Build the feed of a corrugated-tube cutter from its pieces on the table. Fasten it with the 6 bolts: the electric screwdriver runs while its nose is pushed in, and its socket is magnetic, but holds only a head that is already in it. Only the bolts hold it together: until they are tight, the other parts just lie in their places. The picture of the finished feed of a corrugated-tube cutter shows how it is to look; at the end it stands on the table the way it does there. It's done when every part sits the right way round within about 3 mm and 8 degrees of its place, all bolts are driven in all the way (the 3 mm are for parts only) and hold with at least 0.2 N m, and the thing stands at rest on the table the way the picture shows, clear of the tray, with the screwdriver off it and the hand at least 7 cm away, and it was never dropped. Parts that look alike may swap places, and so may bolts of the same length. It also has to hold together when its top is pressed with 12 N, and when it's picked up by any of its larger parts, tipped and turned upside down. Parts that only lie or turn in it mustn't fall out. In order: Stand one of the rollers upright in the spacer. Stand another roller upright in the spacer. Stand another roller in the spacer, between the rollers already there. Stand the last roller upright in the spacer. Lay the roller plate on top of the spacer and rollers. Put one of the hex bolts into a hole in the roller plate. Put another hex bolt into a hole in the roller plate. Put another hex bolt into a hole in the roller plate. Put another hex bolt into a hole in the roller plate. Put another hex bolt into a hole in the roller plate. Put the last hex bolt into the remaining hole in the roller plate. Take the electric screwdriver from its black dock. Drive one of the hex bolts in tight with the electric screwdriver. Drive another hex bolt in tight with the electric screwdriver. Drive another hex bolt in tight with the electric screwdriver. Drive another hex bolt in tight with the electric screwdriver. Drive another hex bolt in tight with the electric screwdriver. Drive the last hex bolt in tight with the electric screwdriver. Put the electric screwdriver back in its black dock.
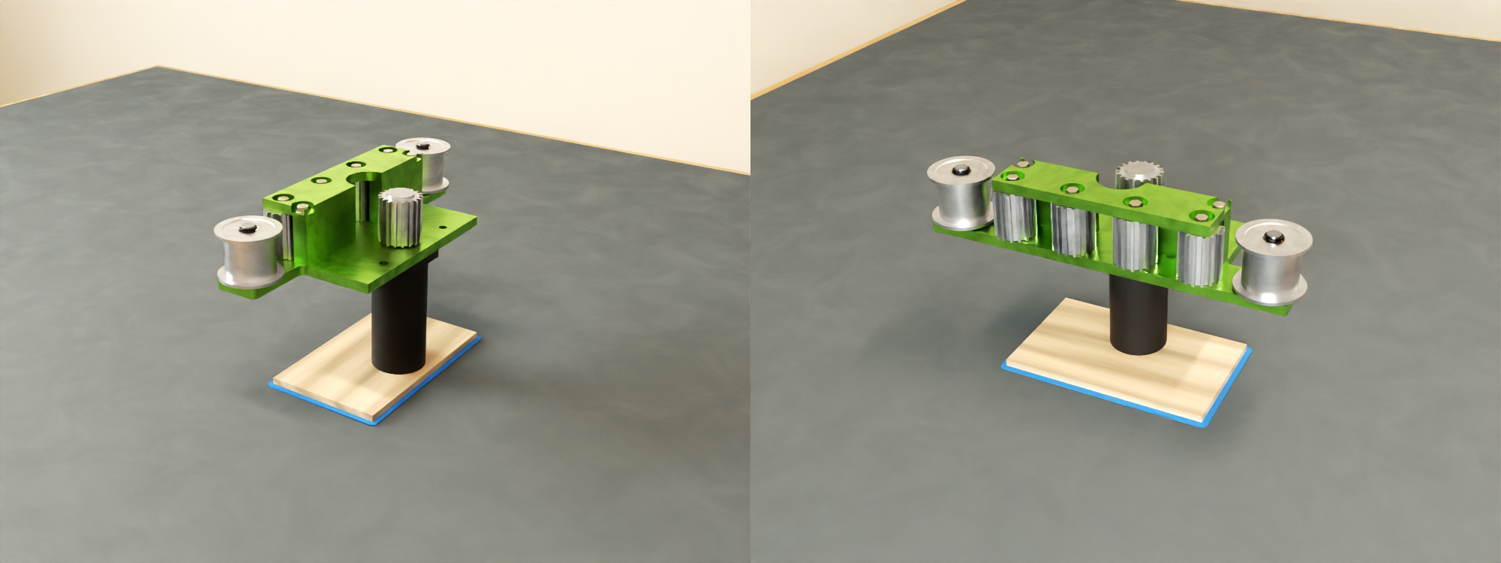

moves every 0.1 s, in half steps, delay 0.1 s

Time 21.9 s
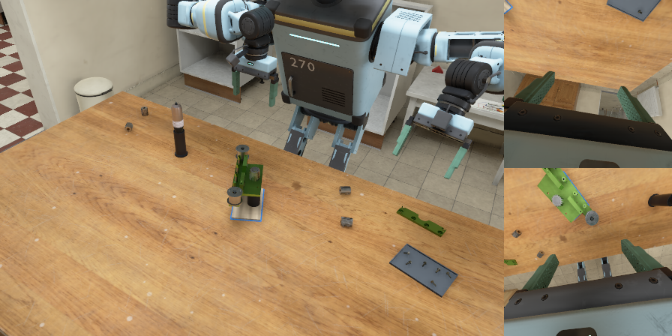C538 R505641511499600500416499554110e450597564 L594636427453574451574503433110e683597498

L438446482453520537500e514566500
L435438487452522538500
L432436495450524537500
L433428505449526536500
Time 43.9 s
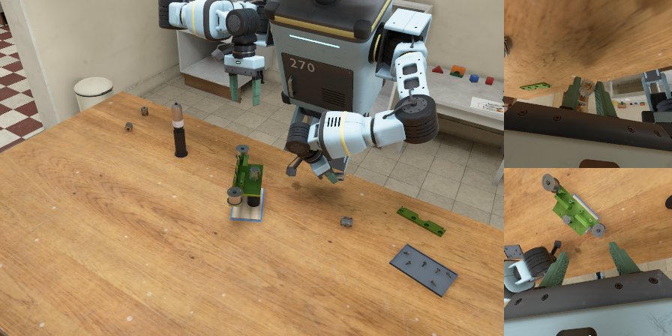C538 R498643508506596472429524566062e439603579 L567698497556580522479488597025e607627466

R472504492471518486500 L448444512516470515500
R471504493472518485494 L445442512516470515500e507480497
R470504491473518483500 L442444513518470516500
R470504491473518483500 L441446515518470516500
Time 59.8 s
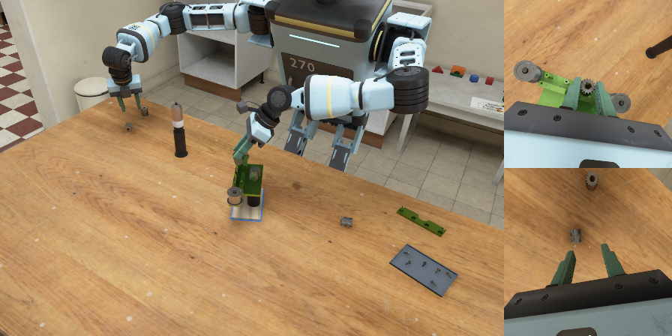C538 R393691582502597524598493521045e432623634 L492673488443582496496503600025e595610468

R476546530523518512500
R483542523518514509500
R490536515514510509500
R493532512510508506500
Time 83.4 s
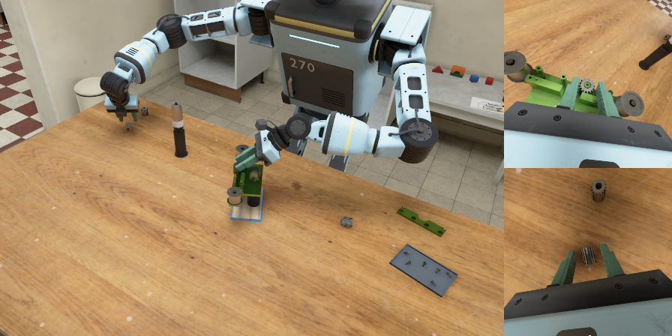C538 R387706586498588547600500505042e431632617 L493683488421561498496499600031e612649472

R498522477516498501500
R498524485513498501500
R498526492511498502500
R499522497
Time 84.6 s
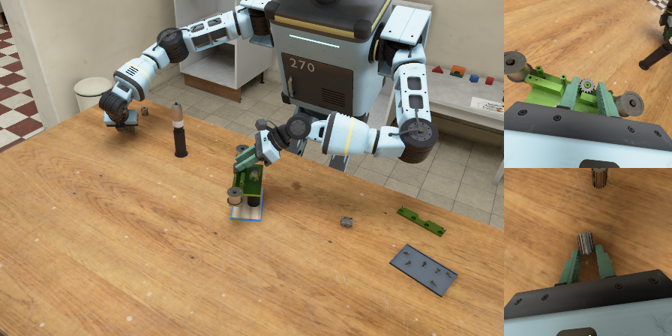C538 R387713581497582558600499506026e433638604 L493683488421561498496499600031e612649472

hold
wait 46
R501496498 L500498500
R501490498500498500500 L500494500500500500505
R506480494498496499500 L496484507502500501500
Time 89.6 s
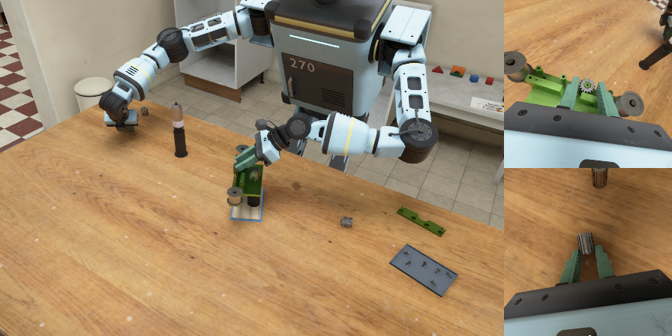C538 R387713581496582557600500506026e433637605 L493683488421562498496499600030e612649472

R513472487496494495500 L490476515504502505500
R518462478492490490500 L483472527505502508500
R526456469490488489500 L476470542508504510505
R536448459487484487500 L466470554511504512500e472510511
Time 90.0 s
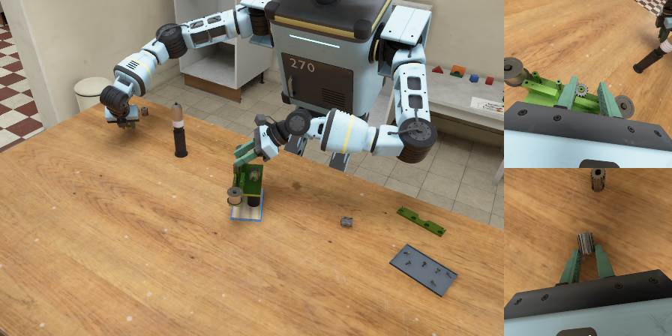C538 R390706578497584553599496513026e432633610 L490677492419558500497496600041e609649472

R544444452485478483500 L459474564514504516503
R550444444483476482500 L450480572514504519500
R555448440482474484500 L445488576517506518500e452540531
R556448434479474484500 L438490572517506518500
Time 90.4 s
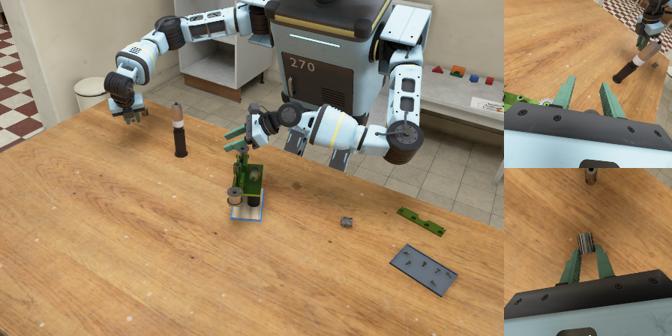C538 R398696569498590544595488527026e431629612 L482673504414550507501487599044e603654476

R558448435480474483500 L437492562515506517500
R558450435481474485500 L439494551512506515500
R558452435480472487500 L443496537509504513500e453514529
R559454436480472487500 L455498523506502509500
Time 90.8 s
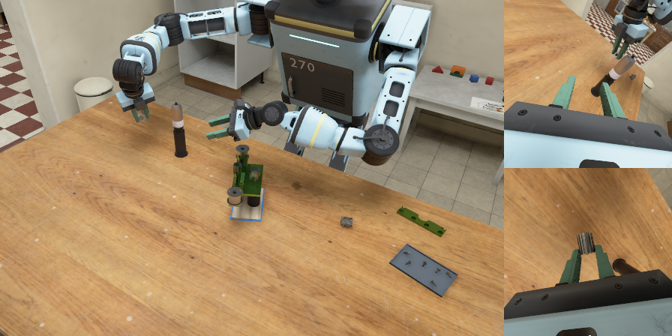C538 R412683553501596529585484551026e430625611 L467671519409536517509476597044e589661485

R561454434479472489500 L465496514506502506500
R565458435480472490500 L475494506
R569460435479470492500e501488477 L486496500
R567460436478470493500 L494498498
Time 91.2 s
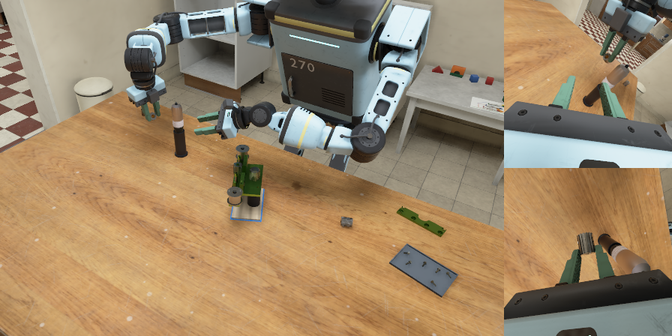C538 R424674540504599516572486568026e430624608 L460670522407532520511473596044e584661487

R564458436478470493500
R566456437478472493500 L500500500
R570460438477472495500
R573460440478470498500
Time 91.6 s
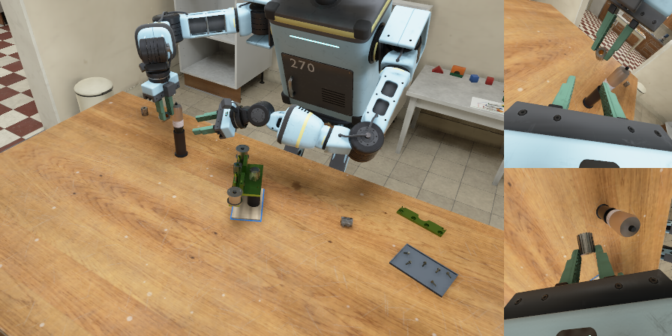C538 R441664525507600499552497585026e431622600 L460670521407532520511473596044e584661487

R575462441478470498500
R577466445479472499500
R578472452478474501500
R570478464481480500500e508494477
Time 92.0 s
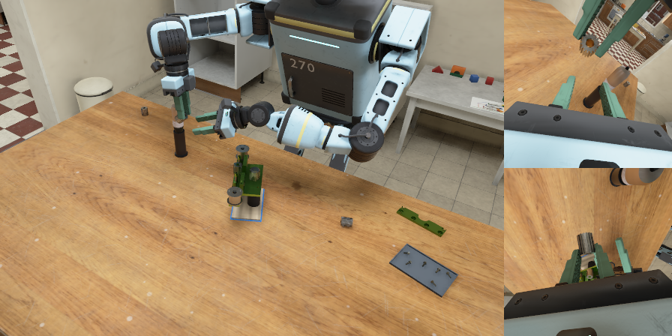C538 R457656512510598485532511594026e433621592 L460670521407532519511473596044e584661487

R561484475486484500500
R551488483490486501500
R540494490493490500500
R528496494
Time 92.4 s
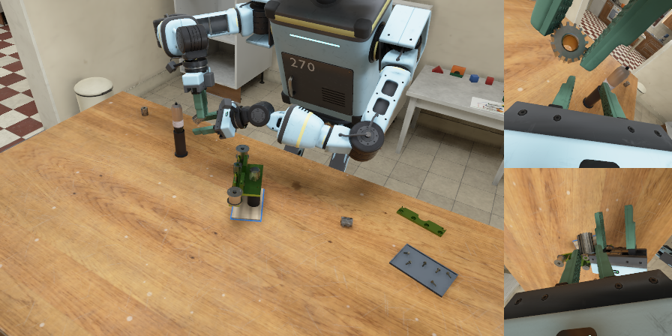C538 R470653507511596476521521596026e435621588 L460670521407533520511473596044e584661488

R517500499498498499500
hold
R502502501
hold
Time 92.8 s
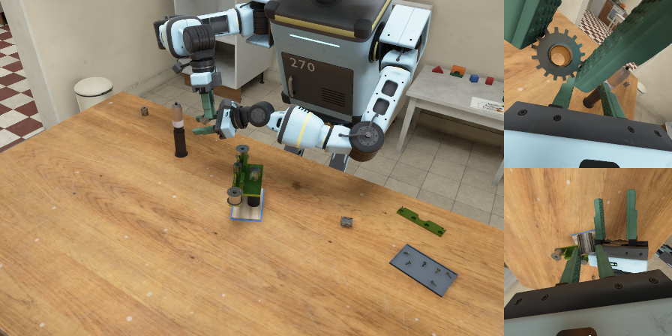C538 R473653507512596475519522596026e435621588 L460670521407533519511473596044e584661488

hold
hold
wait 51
R497500498 L504500500
R492500495 L509500501
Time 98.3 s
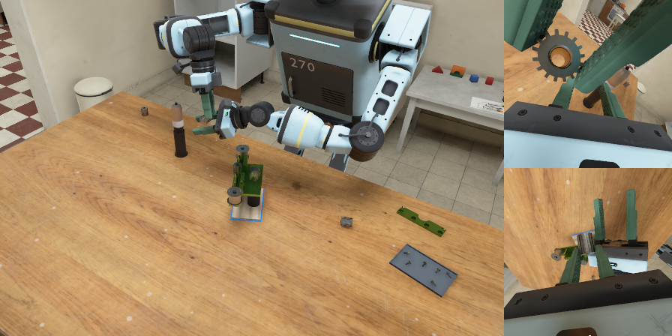C538 R473653507512596475519522596026e435621588 L460670521407533520511473596044e584661488

R489498491499500497500 L515502495499500497500
R488498485498500492500 L520502487499500494500
R490502475498500485500 L528500475496500491500
R494504465498500480500 L534498465495502485500e521454459
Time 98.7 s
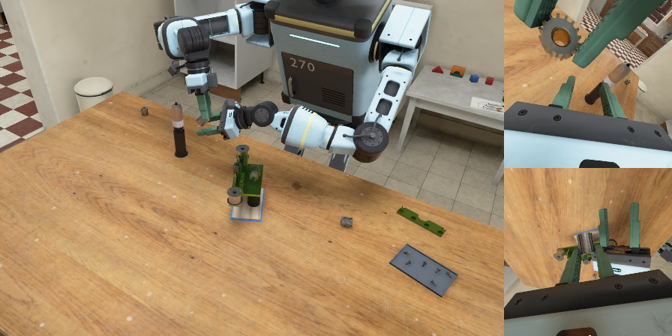C538 R471653504516595474520522595026e435622588 L463670520408535519510473596044e586660486

R502504456497502475500 L542496448492502479500
R508508450497502472500 L548492438491502473500
R515512446497500467500 L552492429489504469500
R523512446498500466500 L555492424488506466500
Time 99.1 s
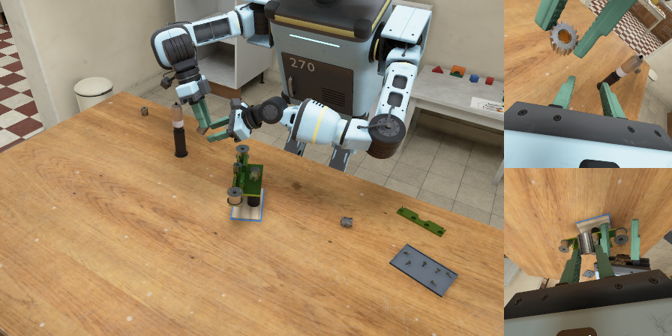C538 R471654494535590473525519595026e437625583 L473669508416551518507478597044e592649476

R530514445498500466500 L564494422487504464500
R533516448498500466500 L573496426487504464500e535430470
R535516451498500466500 L579498431487506464500
R538518455499500464500 L582500434487506464500
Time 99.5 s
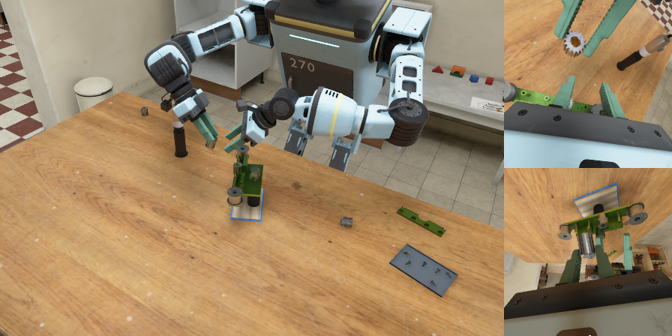C538 R479658482560575473529511595026e445633572 L490668490435575514506486599044e601629467

R537520457499500464500 L584498437489504462500
R534526458501500465500 L588500442489504462500
R530528460500498467500 L592500444490506463500
R525532464500498469500 L594502446490506463500
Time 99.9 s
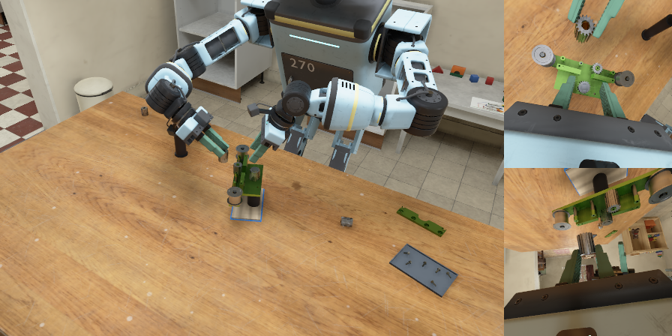C538 R486664472578557474530503595026e454640563 L509668477458590510507493599044e609621465

R521534471500498474500 L595504451490506463500e529466495
R516532479501498479500 L596506457490506463500
R511528486501500484500 L598508460490506463500
R508522491500500488500 L601508464490506463500
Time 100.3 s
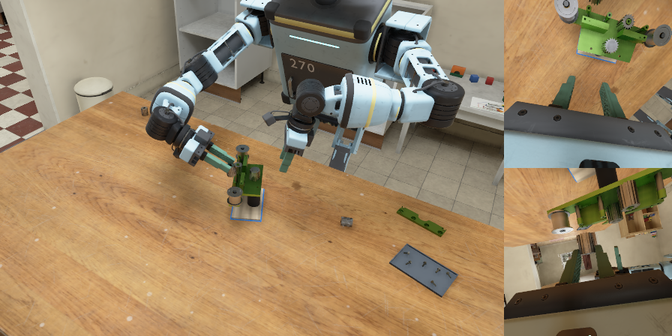C538 R490670468586544475529498596026e461643557 L527668469481598505510497599044e614616464

R505518496502500494500 L602510470491506461500
R501512498 L605510472491506461500
L607512477491506461500e534484503
L606512482493506462500
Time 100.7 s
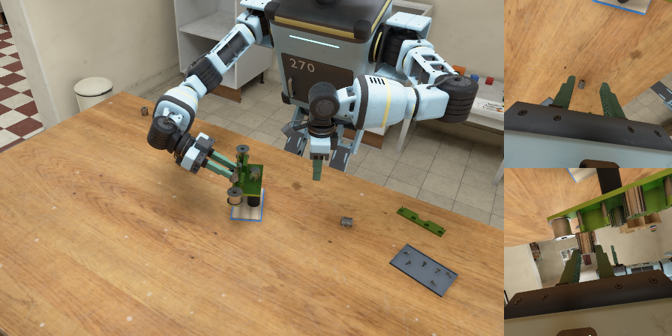C538 R491673467588540475528496596026e465643554 L553671462512599499514500599044e624612465

L598510486494506465500
L588510492494506468500
L571506495495504473500
L557504496497504479500e515486502
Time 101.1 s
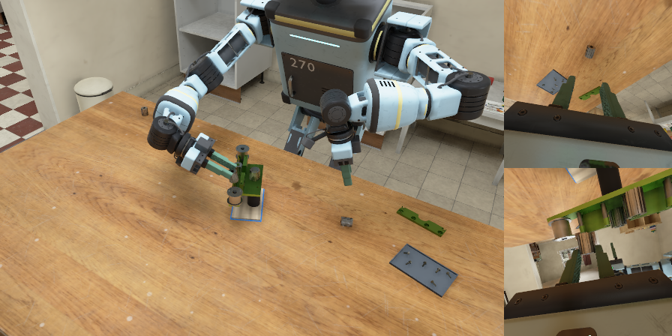C538 R491673467588541475528496596026e465643554 L572672460534594494518500598044e630611465

L540504497496502483500
L526502500496500491500e503482502
L513502501499502494500
hold
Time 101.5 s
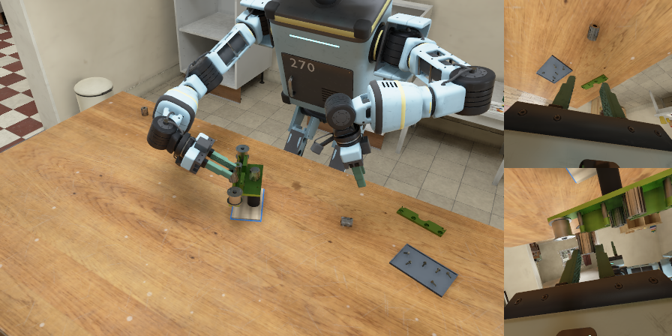C538 R491673467588541475528496596026e465643554 L579673460541591492520500598044e632607466

hold
hold
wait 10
R501504498
R502508497499500497500
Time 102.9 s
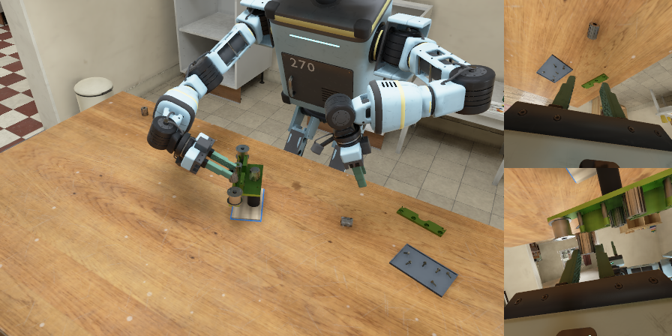C538 R491673467588541475529496596026e466643553 L579673460542590492520500598044e631608466

R502510497
R501510498
R503508499
hold
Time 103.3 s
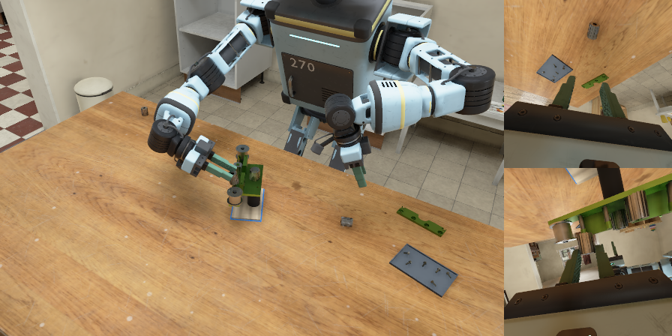C538 R491675466589539475528496596026e467643552 L579673460542590492520500598044e631608466

hold
R503504499
hold
R503504499
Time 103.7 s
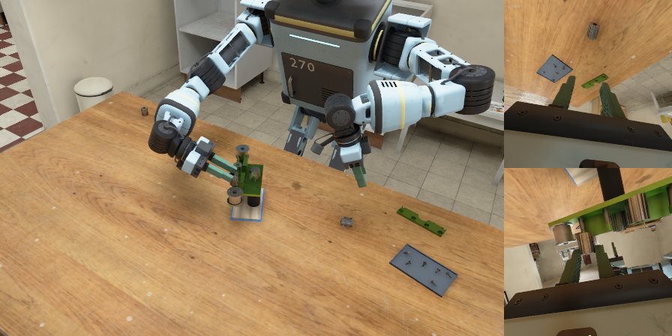C538 R491676466588540475528496596026e467643552 L578673460542590492520500598044e631608466

R506504499499500502500
R506504499500500504500
R504504500502500508500
R502504501502500511500
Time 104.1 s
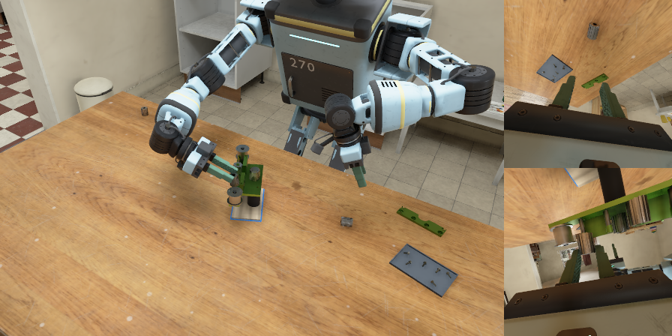C538 R492676466588541475529497596026e467644553 L578673460542590492520500598044e631608466

R499504502
R496502502501500503500
R496504500
hold
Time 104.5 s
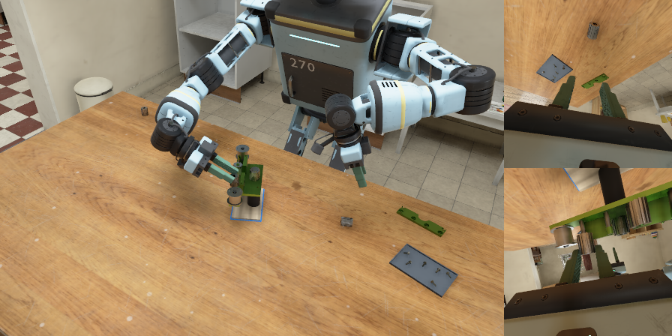C538 R492677466585546475529498596026e466644554 L579673460542590492520500598044e631608466

R497502498501500503500
R499504497500500504500
R501504498501500510500
R503504499501500513500
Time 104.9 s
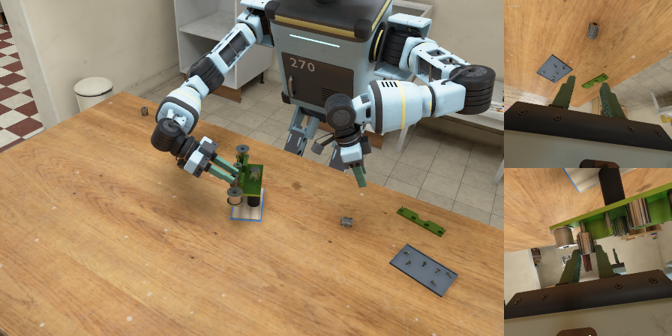C538 R492678466585548476528498596026e466643553 L579673460542590492520500598044e631608466

R503502499502500515500
R503502499501500517500
hold
hold
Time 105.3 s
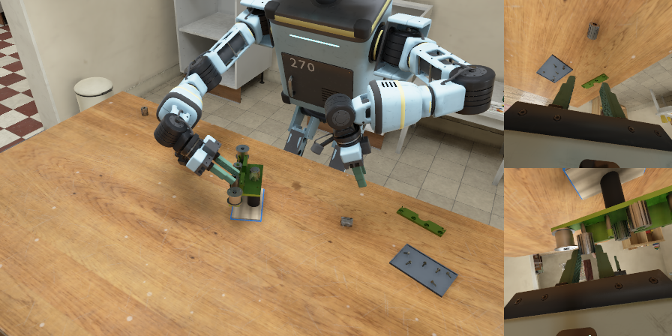C538 R493678466578557477528500596026e464643555 L579673460542590492520500598044e631608466

hold
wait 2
R500502500
R498506499
R498508499
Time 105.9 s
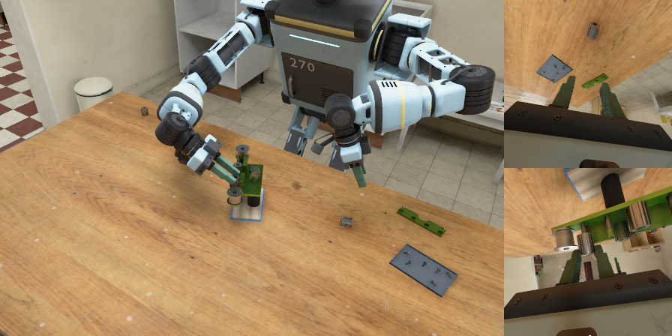C538 R493678466579557477528500596026e464643555 L579673460542590492520500598044e631608466

R500508500
R500508500499502502514
R500504500499500502505
R500500500500500500500
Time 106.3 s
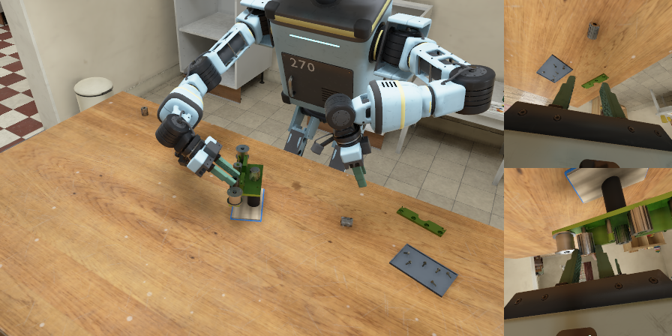C538 R493680466578557476529501596026e464643555 L579673460542590492520500598044e631608466

hold
hold
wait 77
L500502500
L500510500
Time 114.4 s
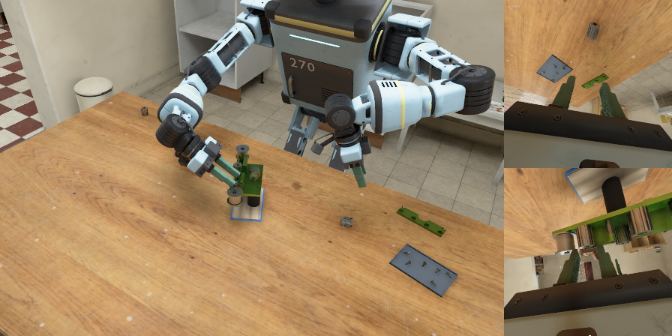C538 R493680466578557476529501596031e464643555 L579673460542590492520500598044e631608466

L500522500
L503534499
L503546499
L500558500
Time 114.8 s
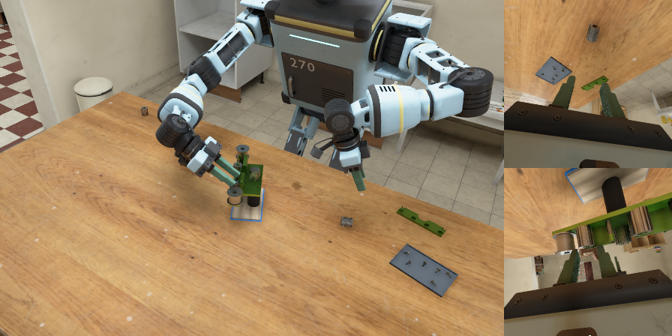C538 R493680466578557476529501596031e464643555 L579678460542590492520500598044e631611465

L497564501
L497572501
L499572502
L501566503e488526500
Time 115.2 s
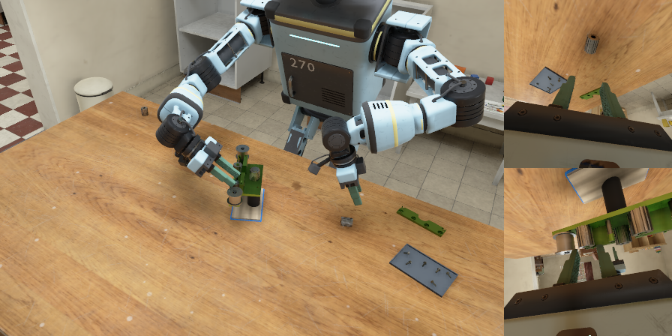C538 R493680466578558476529501596031e464643555 L578693460542590492520499598044e628619465

L501556503
L500542500
L500530500
L498518499
